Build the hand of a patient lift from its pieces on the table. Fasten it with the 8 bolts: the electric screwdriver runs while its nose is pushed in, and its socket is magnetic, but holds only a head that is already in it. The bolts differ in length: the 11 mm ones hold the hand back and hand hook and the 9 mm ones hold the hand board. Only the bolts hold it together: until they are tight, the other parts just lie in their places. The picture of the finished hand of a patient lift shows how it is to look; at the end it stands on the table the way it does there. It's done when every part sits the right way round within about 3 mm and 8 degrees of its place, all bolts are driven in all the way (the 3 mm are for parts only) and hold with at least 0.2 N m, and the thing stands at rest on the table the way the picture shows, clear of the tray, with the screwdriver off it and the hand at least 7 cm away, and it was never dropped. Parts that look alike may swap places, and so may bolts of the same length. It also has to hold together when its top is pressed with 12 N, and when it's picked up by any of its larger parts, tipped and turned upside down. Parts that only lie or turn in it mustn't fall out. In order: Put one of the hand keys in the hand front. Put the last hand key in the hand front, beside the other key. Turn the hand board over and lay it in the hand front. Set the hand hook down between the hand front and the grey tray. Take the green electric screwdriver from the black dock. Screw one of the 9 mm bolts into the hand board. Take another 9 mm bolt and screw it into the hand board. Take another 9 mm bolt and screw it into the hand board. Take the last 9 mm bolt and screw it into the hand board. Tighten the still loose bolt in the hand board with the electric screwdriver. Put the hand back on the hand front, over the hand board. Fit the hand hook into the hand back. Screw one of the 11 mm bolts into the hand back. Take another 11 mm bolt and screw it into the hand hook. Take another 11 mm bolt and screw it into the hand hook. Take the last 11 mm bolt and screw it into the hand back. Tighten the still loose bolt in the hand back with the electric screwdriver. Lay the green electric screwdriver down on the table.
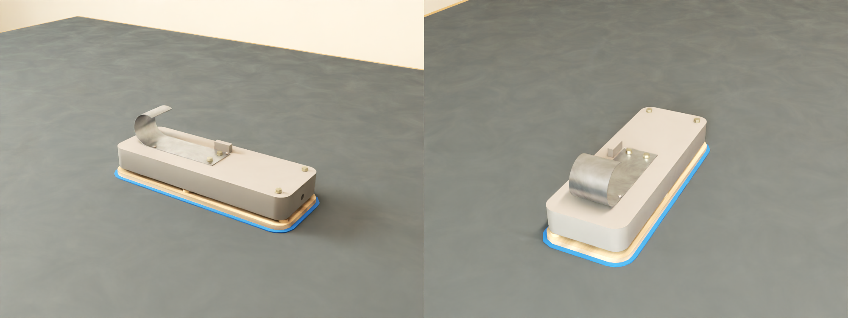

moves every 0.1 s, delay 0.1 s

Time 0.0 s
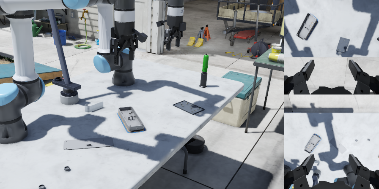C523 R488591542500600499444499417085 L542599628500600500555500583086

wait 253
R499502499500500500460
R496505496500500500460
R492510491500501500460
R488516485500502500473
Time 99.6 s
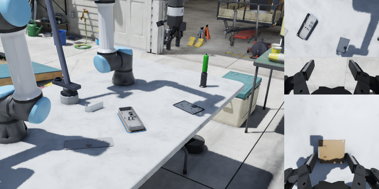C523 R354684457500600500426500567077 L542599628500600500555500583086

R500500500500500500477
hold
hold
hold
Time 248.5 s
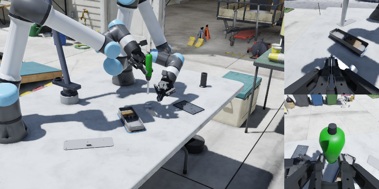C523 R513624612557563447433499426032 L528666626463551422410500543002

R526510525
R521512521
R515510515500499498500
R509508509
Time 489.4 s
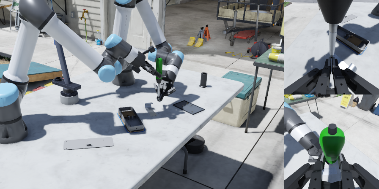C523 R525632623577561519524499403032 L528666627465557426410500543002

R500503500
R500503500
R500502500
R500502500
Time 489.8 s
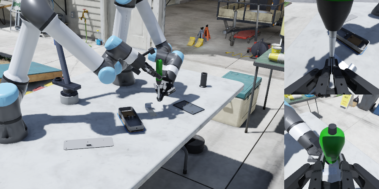C523 R525634623577561519524499403032 L528666627465557426410500543002

hold
R500501500
hold
hold
L500499500
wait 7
R500500500500499500500
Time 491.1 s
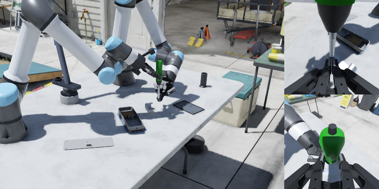C523 R525634623577561519524499403032 L528667627465557426410500543002

R500500500500497500500
R501501500500493500500
R501501500500489500500
R501501499500486500500
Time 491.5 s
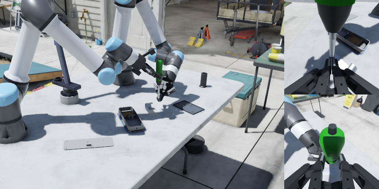C523 R525634623575561526534498406032 L528667627465557426410500543002

R500500499500483499500 L500499500499501501500
R500500498501481499500
R501500499500481500500
R501499499500481500500
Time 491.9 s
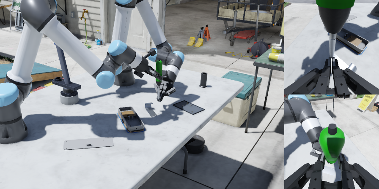C523 R525635623567561543555498416032 L528667627464557426410499544002

R501499499500480500500
R501500498500481500500
R501500499500481500500
R500500499500480500500 L500499500500500500500
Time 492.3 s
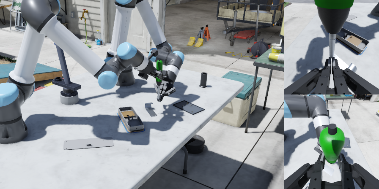C523 R526635623549561561579498438032 L528667627464557426410499544002

R500500499500480500500
R501500499500481500500
R501500499500482500500
R500500499500483500500
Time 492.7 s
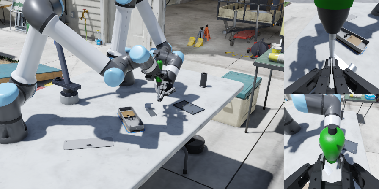C523 R526635622532561572592498461032 L528667627464557426410500543002

R500500500500485500500
R500500500500491500500
R500500500
R500501500500503501500
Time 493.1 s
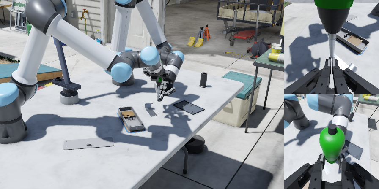C523 R526635622518561577598498478032 L528667627464557426410500544002

R500501500500507501500
R499500500500508500500
R499500500500507500500
R500500500500505500500
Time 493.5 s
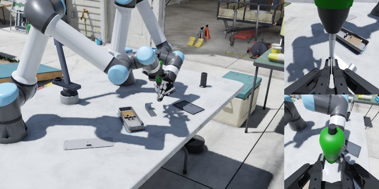C523 R526635622526561575595498468032 L528667627464557426410499544002

hold
R500500500499501501500
hold
hold
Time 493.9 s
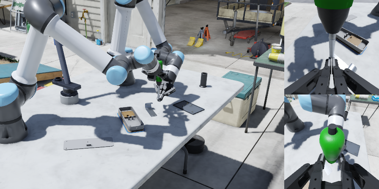C523 R526635622528562574594498466032 L528667627464557426410500544002

R500500500500500500500
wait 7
R500500500500501500500
R499500500500503500500
R499500500500506500500
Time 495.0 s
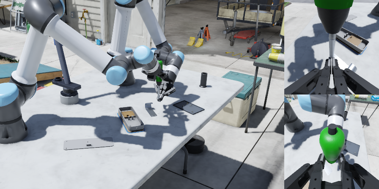C523 R526635622529561574594498465032 L528667627464557426410499544002

R500500500500509500500
R500500501500513501500
R499500501500517500500
R499500501500518500500
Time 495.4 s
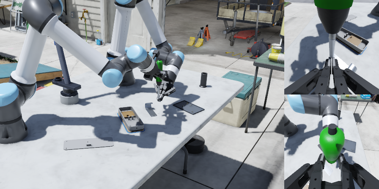C523 R526635622541561568586498450032 L528667627464557426410499544002

R500500501500518500500
R500500501500519500500
R499500501500519500500
R499500501500519500500
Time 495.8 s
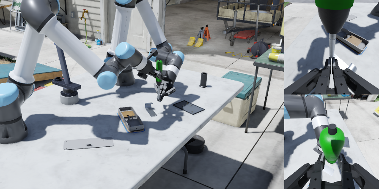C523 R525635622558561553568498427032 L528666627464557426410499544002

R500499501500519500500
R500499501500519500500
R500499501500519500500
R500499501500519500500
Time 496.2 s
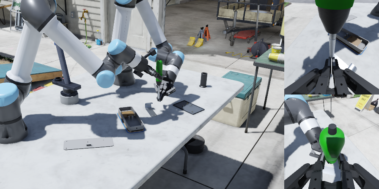C523 R525635623571561535545499411032 L528666627464557426410500544002

R500499501500519500500
R500499501500517500500
R500499501499515499500
R499499501500511499500
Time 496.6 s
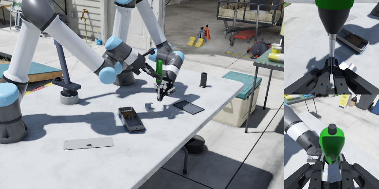C523 R525635623578561514519499402032 L528666627464556426410500544002

hold
R500499500500499500500
R500499500500494500500
R500499500500492500500
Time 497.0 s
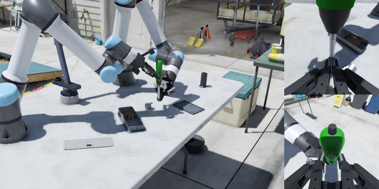C523 R525635623579561510514499401032 L528666627464556426410499543002

R500499500500493500500
R500499500500495500500
R500499499500497500500
R500499499500498500500
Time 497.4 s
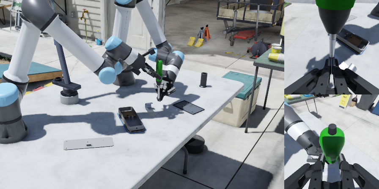C523 R525635623577561517523498403032 L528666627464556426410499543002

hold
hold
R499498500
hold
hold
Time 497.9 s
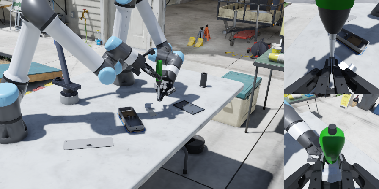C523 R525634623577561518524499403032 L528666627464556426410500544002

R500499500
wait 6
R500499500
R500500500
hold
hold
hold
hold
hold
R500500500500500499500
hold
hold
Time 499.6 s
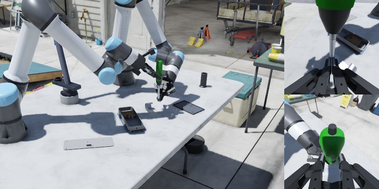C523 R525635623577561518524498403032 L528666627464557426410499543002

R500499500
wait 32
L500501500500500500514
L500501500500500500506
hold
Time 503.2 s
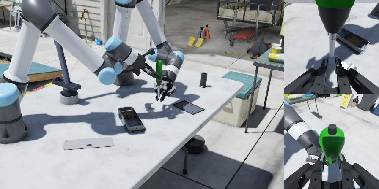C523 R525635623577561518524498403032 L528667627464557426410499543021

hold
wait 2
R499498500
R497496499500501500500
R494494497500503500500 L500498501
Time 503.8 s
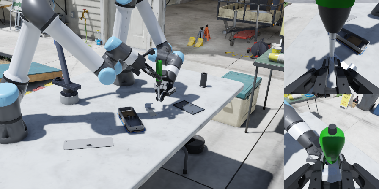C523 R525635623577561518524498403032 L528667627464557426410499543012

R489493494500506500500 L502496504
R483493492500509500500 L505492509
R478496489500513500500 L507487514
R476499487500516500500 L511482518
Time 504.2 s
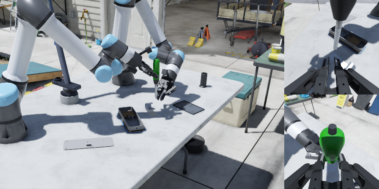C523 R520632621579561512516499401032 L529665629464556426410500543012

R474503487500518500500 L514477521
R474506487500518501500 L515476521
R475508487499518501500 L514479519
R475509486499519500500 L511483514
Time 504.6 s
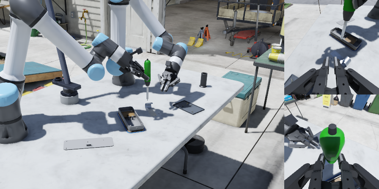C523 R508634614579561490488500401032 L536654638464556425410500543012

R474510486499519500500 L508488510
R474510487500518501500 L505493505
R474509487500519501500 L502497502
R474509487500519500500
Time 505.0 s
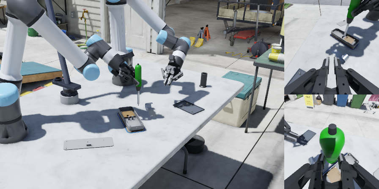C523 R498637609574561472465500406032 L538650642464556426410500543012

R474510488499518500500
R476511488499517501500
R480511490500514501500
R486511493500511501500
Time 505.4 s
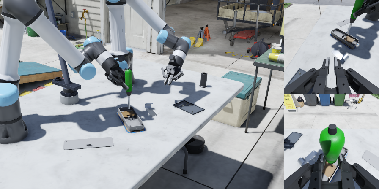C523 R487642603565560453442500419032 L538650642464556426410500543012

R491511496500507500500
R495509498500504500500
R498506500
R500504500
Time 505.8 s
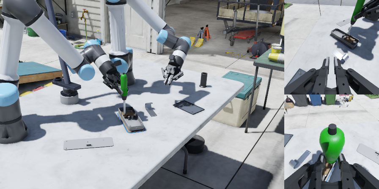C523 R483646601559561447433500426032 L538650642464557426410499544012

hold
hold
hold
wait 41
R499501501
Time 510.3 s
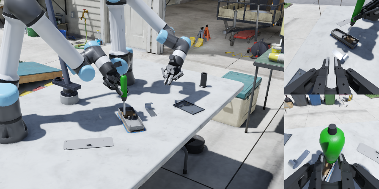C523 R483648601559561446433500426032 L538650642464557426410499544012

R498502502
R499503501
R500503500
R500503500
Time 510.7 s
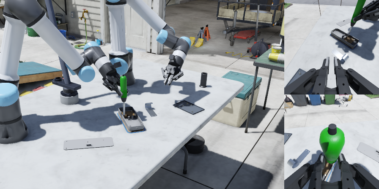C523 R483649602559561446433500426032 L538650642464557426410499544012

R500502500
R500502500
R500502500
R499502500
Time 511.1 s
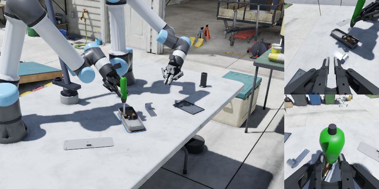C523 R483650602559561446433500426032 L538650642464557426410499544012

R499502500
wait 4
R500501500
hold
R501501500
hold
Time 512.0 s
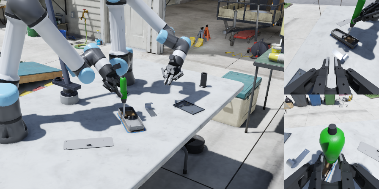C523 R482650602559560446433500426032 L538650642464557426410499544012

hold
R500501501
hold
R499501501
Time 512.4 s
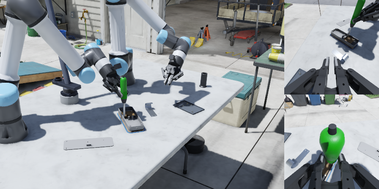C523 R483650602559560446433500426032 L538650642464557426410499544012

hold
R498500500
hold
R499501499
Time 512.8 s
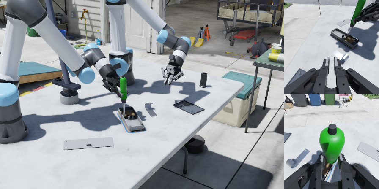C523 R482650602559560446433500426032 L538650642464556426410499544012

R500501498
R501501498
R502501499
R502500500
